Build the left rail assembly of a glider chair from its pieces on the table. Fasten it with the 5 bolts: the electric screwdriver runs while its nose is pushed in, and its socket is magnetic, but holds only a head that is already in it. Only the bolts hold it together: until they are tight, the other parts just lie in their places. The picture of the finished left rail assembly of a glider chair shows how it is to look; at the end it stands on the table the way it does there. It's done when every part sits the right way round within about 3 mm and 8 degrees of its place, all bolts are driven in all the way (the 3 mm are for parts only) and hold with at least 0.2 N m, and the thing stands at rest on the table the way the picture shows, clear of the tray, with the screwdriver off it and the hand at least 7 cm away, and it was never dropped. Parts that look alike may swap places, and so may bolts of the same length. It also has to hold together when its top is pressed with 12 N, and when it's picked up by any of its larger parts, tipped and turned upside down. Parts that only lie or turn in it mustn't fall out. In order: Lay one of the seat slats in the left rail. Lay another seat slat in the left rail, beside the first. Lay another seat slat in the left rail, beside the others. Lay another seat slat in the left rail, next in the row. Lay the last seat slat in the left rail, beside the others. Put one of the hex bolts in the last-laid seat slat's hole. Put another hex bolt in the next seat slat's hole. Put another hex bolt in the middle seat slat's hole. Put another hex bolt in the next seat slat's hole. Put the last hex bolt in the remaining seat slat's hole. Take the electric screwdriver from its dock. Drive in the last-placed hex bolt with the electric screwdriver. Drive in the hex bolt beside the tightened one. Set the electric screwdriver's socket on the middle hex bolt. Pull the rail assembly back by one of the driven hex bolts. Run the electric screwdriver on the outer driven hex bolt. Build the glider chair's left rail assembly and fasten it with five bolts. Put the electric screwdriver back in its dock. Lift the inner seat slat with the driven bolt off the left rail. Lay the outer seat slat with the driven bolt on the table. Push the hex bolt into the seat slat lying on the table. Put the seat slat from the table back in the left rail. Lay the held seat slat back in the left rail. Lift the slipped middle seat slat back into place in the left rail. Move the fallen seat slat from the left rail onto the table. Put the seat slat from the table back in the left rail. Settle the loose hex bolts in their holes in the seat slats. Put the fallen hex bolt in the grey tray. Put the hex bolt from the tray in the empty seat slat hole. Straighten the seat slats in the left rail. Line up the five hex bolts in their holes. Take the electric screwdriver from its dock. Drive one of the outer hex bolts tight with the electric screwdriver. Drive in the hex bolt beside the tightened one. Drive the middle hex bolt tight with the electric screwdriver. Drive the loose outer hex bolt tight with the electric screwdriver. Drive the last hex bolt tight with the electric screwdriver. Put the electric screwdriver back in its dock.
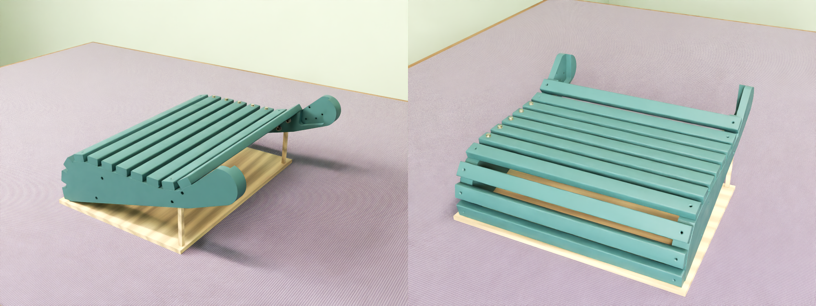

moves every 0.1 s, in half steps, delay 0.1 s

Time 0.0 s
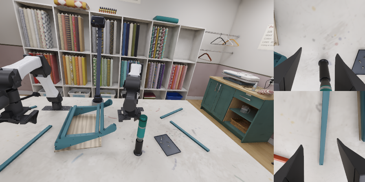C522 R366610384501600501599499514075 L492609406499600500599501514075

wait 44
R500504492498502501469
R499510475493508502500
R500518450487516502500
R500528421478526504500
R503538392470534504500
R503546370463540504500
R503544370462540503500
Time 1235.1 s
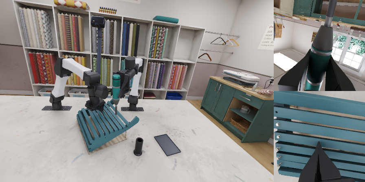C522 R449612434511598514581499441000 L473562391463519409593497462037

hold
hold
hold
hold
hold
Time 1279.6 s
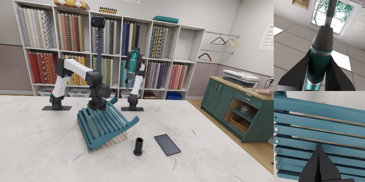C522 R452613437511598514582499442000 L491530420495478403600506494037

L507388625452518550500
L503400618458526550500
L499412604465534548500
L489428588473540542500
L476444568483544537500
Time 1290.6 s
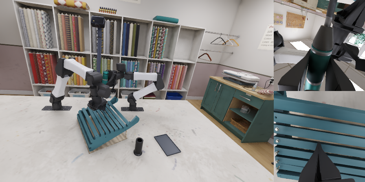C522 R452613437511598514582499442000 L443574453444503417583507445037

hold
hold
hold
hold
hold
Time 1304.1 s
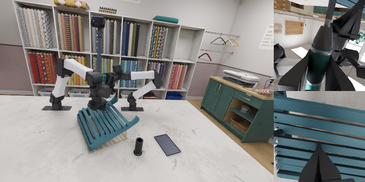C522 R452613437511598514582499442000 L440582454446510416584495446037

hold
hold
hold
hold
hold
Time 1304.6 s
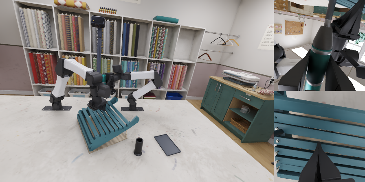C522 R452613437511598514582499442000 L440582454446510416584495446037

hold
hold
hold
hold
hold
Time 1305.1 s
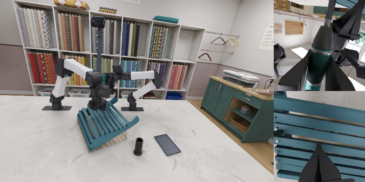C522 R452613437511598514582499442000 L440582454446510416584495445037

hold
hold
hold
hold
hold
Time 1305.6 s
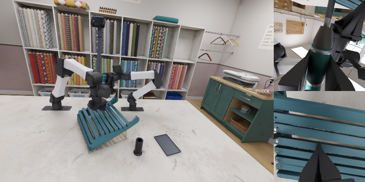C522 R452613437511598514582499442000 L439582454445511417583497444037

hold
hold
hold
hold
hold
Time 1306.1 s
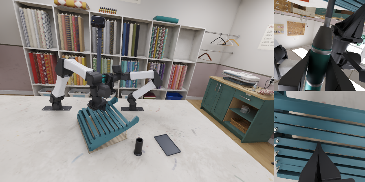C522 R452613437511598514582499442000 L439583455444511418583497444037

hold
hold
L526554495494500465500
hold
hold
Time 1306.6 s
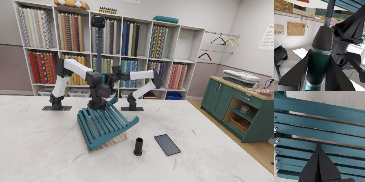C522 R452613437511598514582499442000 L438583455444512418583497444037

hold
hold
hold
hold
hold
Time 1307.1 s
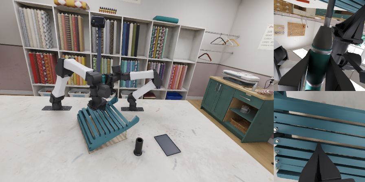C522 R452613437511598514582499442000 L438583455444512418582496444037

hold
hold
hold
hold
hold
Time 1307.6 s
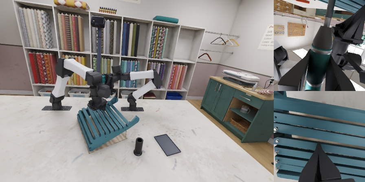C522 R452613437511598514582499442000 L438583455444512418582496443037

hold
hold
hold
hold
hold
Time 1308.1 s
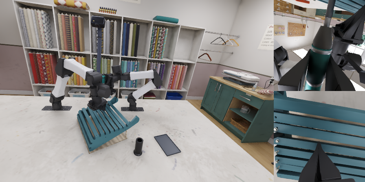C522 R452613437511598514582499442000 L438584455444512418582496443037

hold
hold
hold
hold
hold
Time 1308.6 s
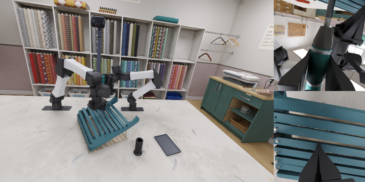C522 R452613437511598514582499442000 L438584455444512418582496443037

hold
hold
hold
hold
hold
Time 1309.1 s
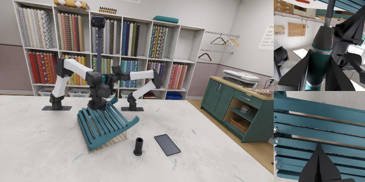C522 R452613437511598514582499442000 L438584455444512418582496443037

hold
hold
hold
hold
hold
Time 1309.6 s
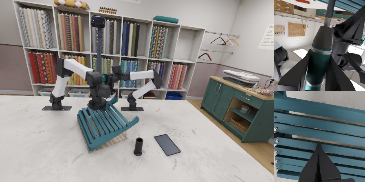C522 R452613437511598514582499442000 L438584455444512418582496443037

L526548495
L526544495
L526538495494496471500
L524524495495494476500
L523504492494492484500
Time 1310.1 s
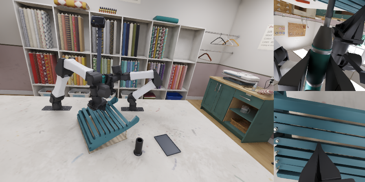C522 R452613437511598514582499442000 L438584455444512418582496443037

L519484491494490492500
L518464489495490503500
L514446487495488509500
L512428487495488517500
L513414485496486522500
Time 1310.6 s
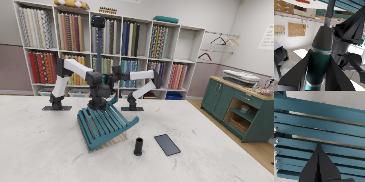C522 R452613437511598514582499442000 L439583455444512418582496443037

L513404485495486524500
L513396485
L513396485
L510404488
L507416492498494520500
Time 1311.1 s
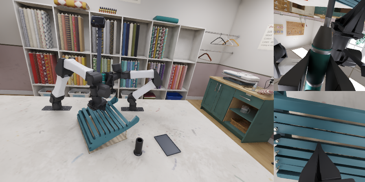C522 R452613437511598514582499442000 L439578454446510416584497446037

L506424493
L504428495
hold
hold
hold
